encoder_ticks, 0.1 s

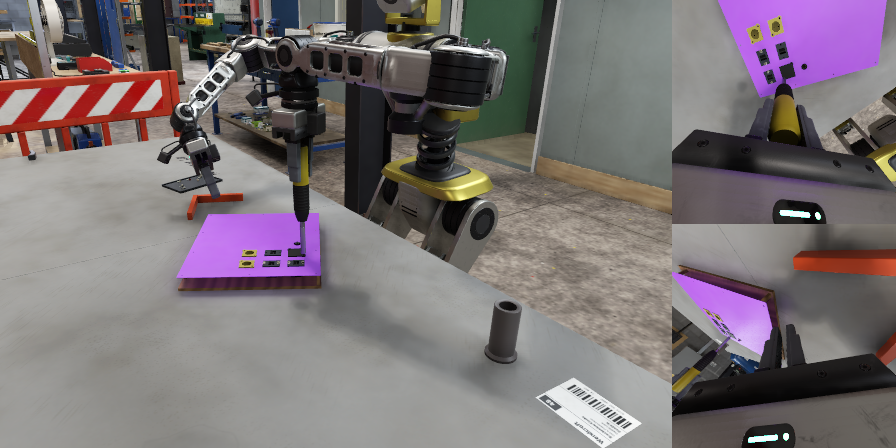R joints 92 58 -120 88 -43 55 20, 440 -230 68, -7 62 -78, -29 -76 -58, 8. L joints 96 39 -89 112 -84 93 13, 395 124 204, 0 0 -100, -87 -50 0, 30. Torso joints 377. Base. Camera 836 921 485, -50 -77 -39, -84 55 0
3092,2707,686,3045,1563,2671,2276,8,3137,2492,1039,3324,1089,3105,2201,30,377,0,0,2048

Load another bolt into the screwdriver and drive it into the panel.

3145,2740,641,3050,1506,2679,2541,18,3140,2491,1040,3322,1093,3108,2200,20,376,0,0,2048
